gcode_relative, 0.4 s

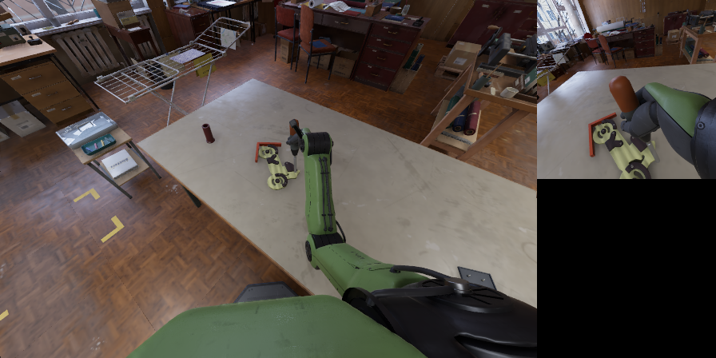R 648 -133 961, 44 52 -73, 71 -70 -7, 1, tips 16 46 122, 24 63 123, 7 60 123, -10 44 57. Base. Head -5 54. Camera 124 -7 1446, 59 -5 -81, -9 -100 0

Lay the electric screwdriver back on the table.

G91 G1 X-2.6 Y-43.4 Z-20.0 A-3.2 B4.3 C-3.2 S0.0
